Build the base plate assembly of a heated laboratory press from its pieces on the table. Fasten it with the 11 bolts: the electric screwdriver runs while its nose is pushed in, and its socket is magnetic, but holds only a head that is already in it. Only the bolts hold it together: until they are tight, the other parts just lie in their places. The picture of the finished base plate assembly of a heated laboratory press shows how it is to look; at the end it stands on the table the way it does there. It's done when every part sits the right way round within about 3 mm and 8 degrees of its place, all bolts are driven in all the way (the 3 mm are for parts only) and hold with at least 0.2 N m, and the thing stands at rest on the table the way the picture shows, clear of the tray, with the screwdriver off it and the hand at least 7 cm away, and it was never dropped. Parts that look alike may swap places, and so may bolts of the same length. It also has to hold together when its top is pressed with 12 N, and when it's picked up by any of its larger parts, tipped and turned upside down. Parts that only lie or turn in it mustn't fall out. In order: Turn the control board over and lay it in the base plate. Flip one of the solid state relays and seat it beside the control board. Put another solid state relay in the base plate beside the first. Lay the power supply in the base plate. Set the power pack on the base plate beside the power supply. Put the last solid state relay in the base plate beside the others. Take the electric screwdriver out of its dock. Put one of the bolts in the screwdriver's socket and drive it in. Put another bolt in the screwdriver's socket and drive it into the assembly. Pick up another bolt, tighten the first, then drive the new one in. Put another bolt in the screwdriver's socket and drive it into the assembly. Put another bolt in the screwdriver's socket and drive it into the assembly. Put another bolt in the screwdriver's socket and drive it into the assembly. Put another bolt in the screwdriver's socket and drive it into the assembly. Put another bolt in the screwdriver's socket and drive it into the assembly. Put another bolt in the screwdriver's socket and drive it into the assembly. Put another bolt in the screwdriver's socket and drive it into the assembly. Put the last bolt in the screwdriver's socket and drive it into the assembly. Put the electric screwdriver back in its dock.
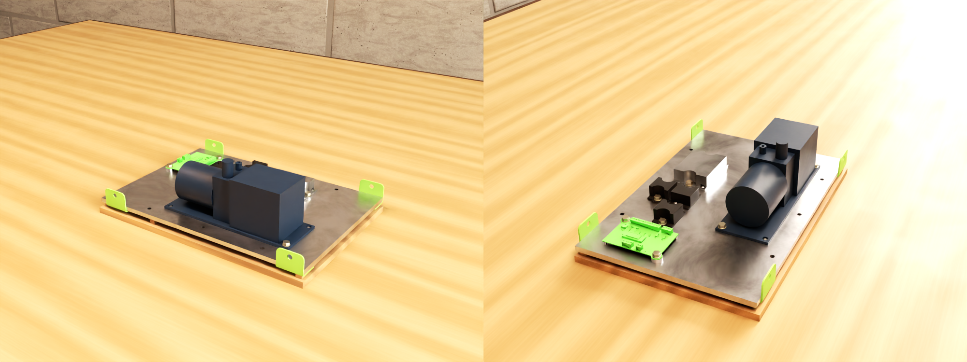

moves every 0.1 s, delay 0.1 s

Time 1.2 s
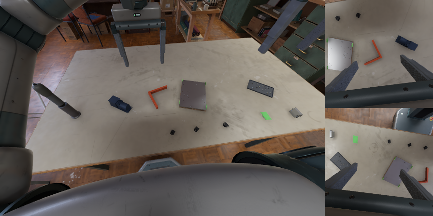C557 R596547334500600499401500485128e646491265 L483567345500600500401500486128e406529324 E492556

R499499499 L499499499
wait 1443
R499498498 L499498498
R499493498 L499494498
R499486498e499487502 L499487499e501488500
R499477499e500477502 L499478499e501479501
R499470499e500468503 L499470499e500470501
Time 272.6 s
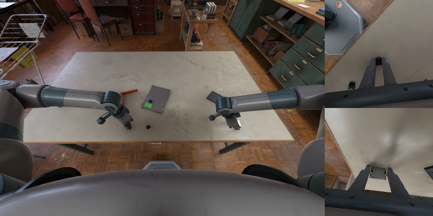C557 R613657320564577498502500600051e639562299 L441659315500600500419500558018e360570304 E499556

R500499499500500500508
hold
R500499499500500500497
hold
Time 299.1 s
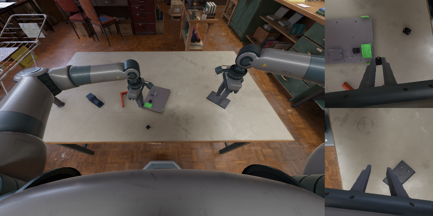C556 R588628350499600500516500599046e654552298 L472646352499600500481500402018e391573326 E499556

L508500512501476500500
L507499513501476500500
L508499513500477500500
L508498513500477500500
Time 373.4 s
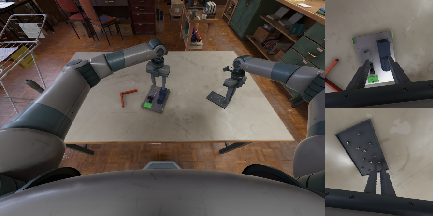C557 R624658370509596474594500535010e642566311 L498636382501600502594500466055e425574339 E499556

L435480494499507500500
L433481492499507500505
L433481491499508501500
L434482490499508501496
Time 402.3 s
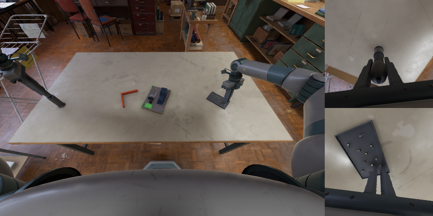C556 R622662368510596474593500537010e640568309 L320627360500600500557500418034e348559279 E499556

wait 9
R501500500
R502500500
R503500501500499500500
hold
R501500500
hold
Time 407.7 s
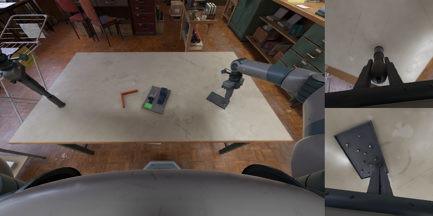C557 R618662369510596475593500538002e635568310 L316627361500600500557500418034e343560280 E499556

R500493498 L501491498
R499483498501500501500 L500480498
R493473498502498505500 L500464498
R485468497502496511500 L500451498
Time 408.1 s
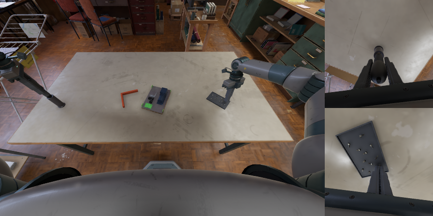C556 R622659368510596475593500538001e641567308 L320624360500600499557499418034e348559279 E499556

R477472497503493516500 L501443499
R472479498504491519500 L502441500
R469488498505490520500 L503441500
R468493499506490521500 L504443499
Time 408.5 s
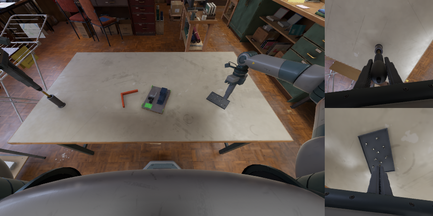C557 R611651368498598478589512544001e640564305 L315609361500600500557500418034e344553281 E499556

R468496498506490521500 L515449498
R468496498507490521500 L528458498500500499500
R468497497508491520500 L545471500500500497500
R469496497509491520500 L558482502499500495500
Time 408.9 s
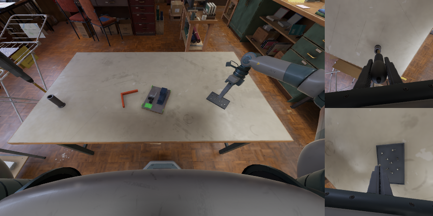C556 R603649367474595484576530557001e648566300 L325590360501600500557499418034e349547282 E499556

R469497497509491520500 L567491502499500495500
R468496497510491520500 L571494501499500495500e501501502
R467496498510491520500 L573495500500500494500e501498501
R467496498511492520500e503513491 L574495500500500494500
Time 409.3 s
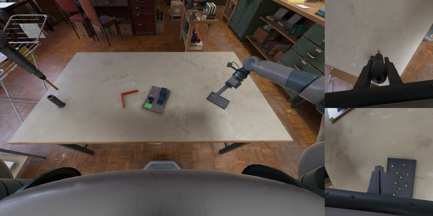C556 R593648367454588490562539568001e651569295 L347587361505600499557496418034e349548281 E499556

R468495498511492520500 L573496500499500494500
R468493498512492520500 L573496501499500494500
R469493498513493519500 L572497502499500494500
R468493498513493519500 L572497502500500494500
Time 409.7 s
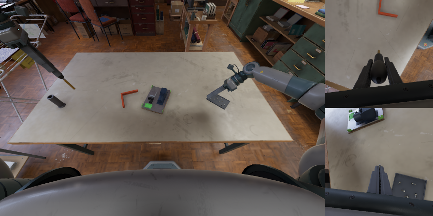C557 R577647367436577496545542579001e647574292 L366587363511599499557492418034e344547284 E499556

R469493499513494519500 L572497502500500494500
R469493499514494519500 L572497501499500494500
R469493499514494518500 L572496500499500494500
R468493498515495518500 L572496500499500494500
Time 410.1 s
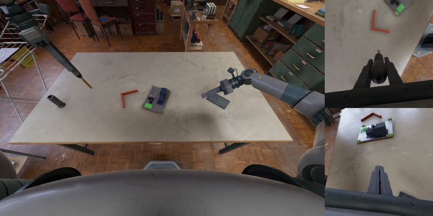C556 R572645370421562501530537588001e654580292 L396586366517599498557489418034e354548292 E499556

R468494497515495518500 L572496499500500494500
R469494496515496518500 L572496499500500494500
R470493497515497518500 L572496500500500494500
R470492497516498518500 L572496500499500495500e526500531
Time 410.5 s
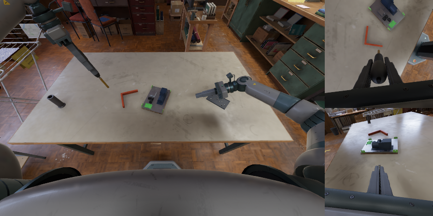C557 R561643369410544505518526595001e652589289 L420585366523597498556485418034e359549300 E499556

R470493497516498518500e486532495 L572496500499500495500
R472494496516498518500 L571495500499500495500e530499532
R475492497515499517500e482529495 L571494500500500494500
R478495496513500514500 L570497500500500494500
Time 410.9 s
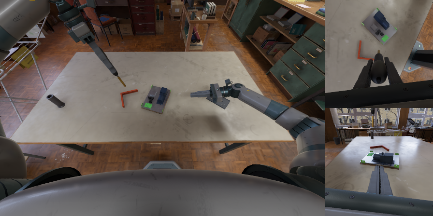C557 R552640368403523509512511599001e648598286 L444583367528596497555481418034e368547310 E499556

R482493498510500511500 L570497500500500494500
R487496497507500508500 L570499499500500495500
R492498498504500505500 L570498500500500495500
L571496501500500494500
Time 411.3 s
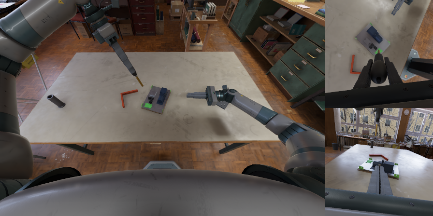C556 R546639368401509511511501599001e644607285 L468584367534594496554478419034e379548321 E499556

L570495500499500494500
R499499499 L570494500500500494500
L570494500500500495500
L570493500500500495500
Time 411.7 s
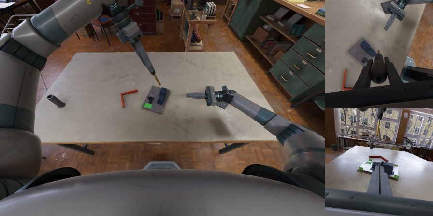C557 R545639368401508511511500599001e643609284 L488583368539592495552474419034e393549330 E499556

L570494500500500495500
L569496500500500494500
L563500500500500495500
L555503500500500495500
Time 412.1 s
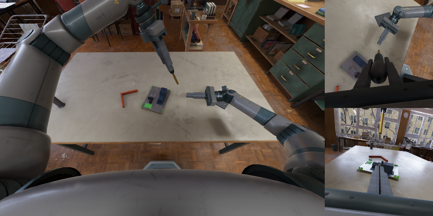C557 R545639368401508511511500599001e643609284 L515582368544590495550470419034e410549338 E499556

L537508499
L520512500
L506511499
hold
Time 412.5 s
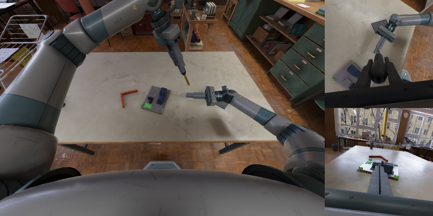C557 R545639368401508511511500599001e642609284 L527584369547588495549469419034e421551341 E499556

hold
L499498499
hold
hold
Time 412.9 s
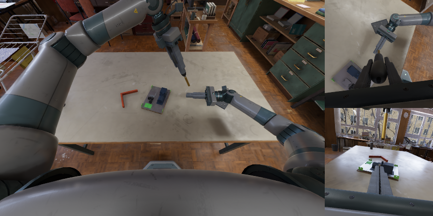C557 R545639368401508511511500599001e643609284 L528586369547588495549469419034e421552341 E499556

hold
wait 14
R499499499500500497500 L501499499501501501500
R500500499500500495500 L505500499501501504500
R500502499500500489500 L511502498502502509500
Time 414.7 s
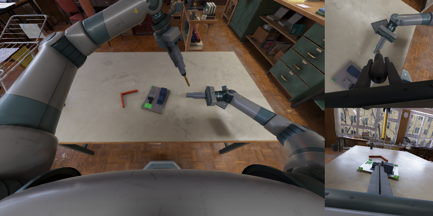C557 R545639368401508511511500599001e643609284 L528586369547588495549469419034e422552341 E499556

R500504498499500485500 L516503497503503513500
R501504499498500481500 L520505496504505517500
R502505498498500479500 L521505496505505518500
R503504499498500479500 L522506496504506519500
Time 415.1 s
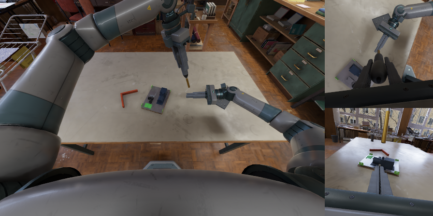C557 R545641367403523511511500599001e646602286 L533588368535594495550478416034e433546343 E499556

R503503499498500481500 L521506496504506519500
R503502499499500485500 L520506497503505518500
R502501498499500490500 L517508497503504516500
R501500498500500494500 L512512497503503511500
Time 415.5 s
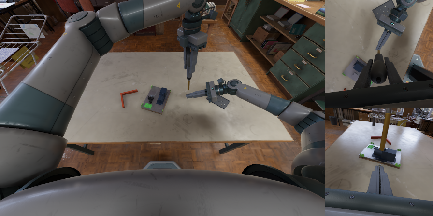C557 R546642367411544510511500599001e649592290 L541591367512599497547492412034e453539343 E499556

L507516497502502507500
L503517498501501503500
L500515499
L500510499
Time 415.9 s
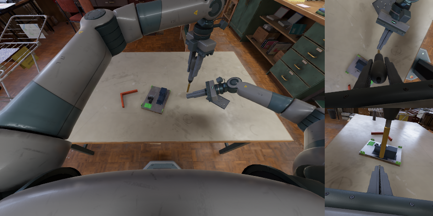C557 R546643367413548510511499599001e650589291 L544596367501600500545499411034e462538342 E499556

R499499499 L500505499
L500502499
L499501498
R499499499
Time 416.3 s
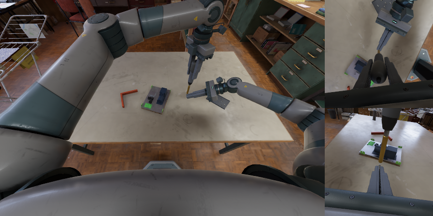C557 R546643367413548510511499599001e650590291 L545599367501600499545499411034e463540342 E499556

L498500499
L498499499
L498499498
hold
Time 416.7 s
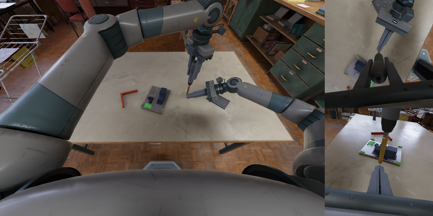C557 R546643367413548510511499599001e650590291 L545600367501600499545499411034e463541342 E499556

hold
hold
hold
L499498499
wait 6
R499498499
hold
hold
hold
hold
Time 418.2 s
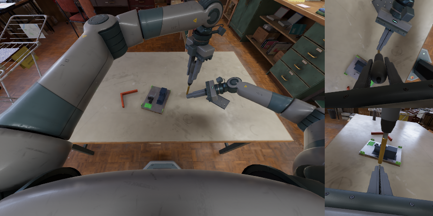C557 R546643367413548510511499599001e650589291 L544600367501600499545499411034e463541342 E499556

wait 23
L499499498
L499501498501499501500
L500502498
L500502499501498501500
L500502499
L499502498501498500500
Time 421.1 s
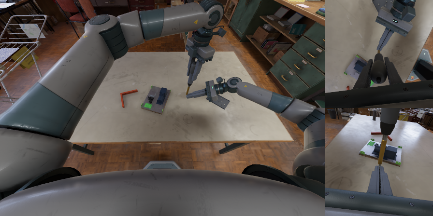C557 R546643367413548510511499599001e650589291 L545601367500600500546500411034e463541342 E499556

L498502498
L498501498
L498500500
hold
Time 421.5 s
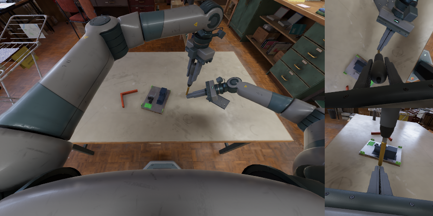C557 R546643367413548510511499599001e650589291 L545603367500600501548501412034e463542342 E499556

L498499499
L498499498
L499499496
L500499497
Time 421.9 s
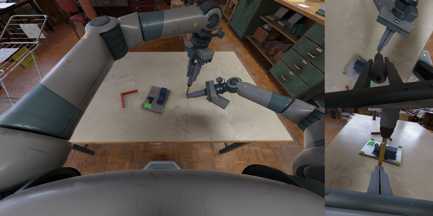C557 R546643367413549510511499599001e650590291 L545603367500600501548500412034e463542342 E499556

L501499498
R500499499 L501498500
L499498500
L497498500
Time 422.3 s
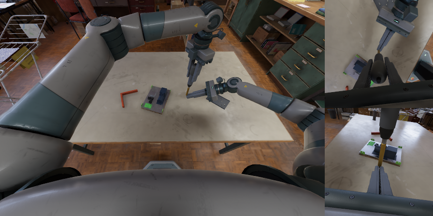C557 R546643367413548510511499599001e650589291 L545603367500600501548501412034e464542342 E499556

L497498498
L498498498501501500500
L499498498501503500500
L500498498500505501500
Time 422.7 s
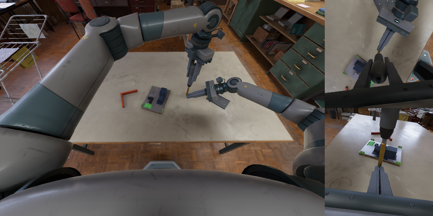C557 R546643367413548510511499599001e650590291 L545603367500600501548501412034e463542342 E499556

L499498498500506500500
L499498498500506500500
hold
hold
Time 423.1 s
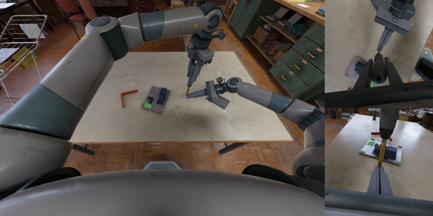C557 R546643367413548510511499599001e650589291 L545603367500600501542501409034e463542342 E499556

L499498499
hold
hold
hold
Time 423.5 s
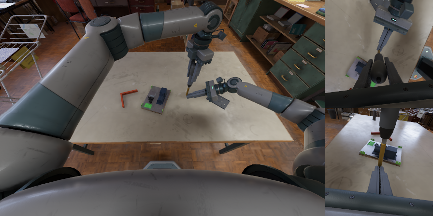C557 R546643367413548510511499599001e650589291 L545603367500600501541501409034e463542342 E499556

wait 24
R499499499500500500514
R499499499500500500508
hold
hold
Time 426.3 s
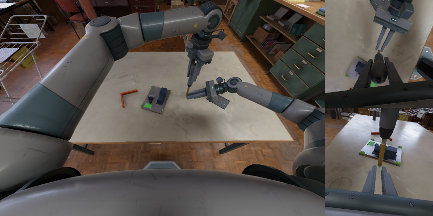C557 R546643367413548510511499599010e650590291 L545603367500600501541501409034e463542342 E499556

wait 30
R501499499
R507501498499500499500
R514502498497501498500
R520503498492503497500
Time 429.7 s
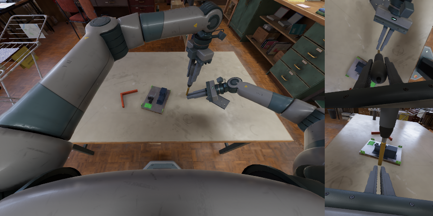C557 R548643367413549509511500599009e650589291 L545603367500600501541501409034e463542342 E499556

R522503498487505495500 L499496498
R522503499483506493500 L497492498
R521502500481508491500 L492488497
R520501501480509490500 L481488495
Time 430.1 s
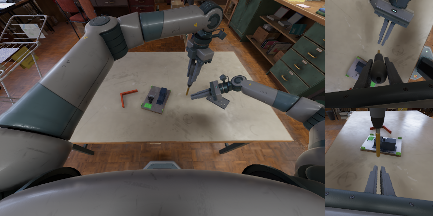C557 R555645367417555506517514598009e651586290 L544602366500600501541501409034e463542342 E499556

R520500500480509490500 L469490493
R520500499480509490500e499481512 L458494491
R521500499481510490500 L451496491
R521501499481511489500 L448498490499500500500
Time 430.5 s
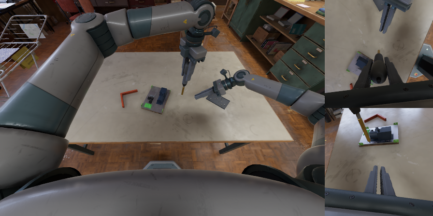C557 R562645367424565501530534589009e652580293 L534600365501600502541501409034e454540343 E499556

R521501499481511489500 L447498489
R521500499481511489500 L448499489
R521500499482512489500 L448498490
R522500499483512488500 L448498489
